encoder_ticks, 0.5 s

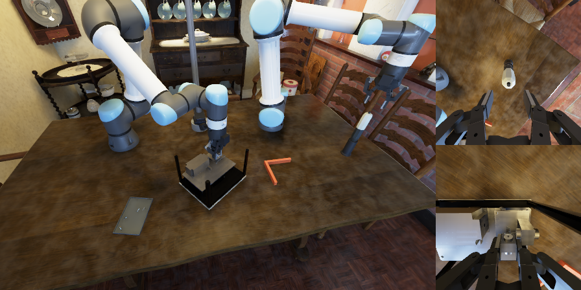R joints 43 14 112 126 90 8, 351 33 866, 0 0 -100, -56 83 0, 21. L joints -60 -13 109 96 90 -120, 378 695 1056, 0 0 -100, 87 50 0, 53. Camera 957 -89 1446, -74 15 -66, 20 98 0
2535,2208,3320,3481,3070,2144,21,1369,1905,3285,3142,3071,686,53

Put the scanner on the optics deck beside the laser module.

2544,2213,3327,3497,3077,2153,0,1370,1905,3285,3142,3071,686,53
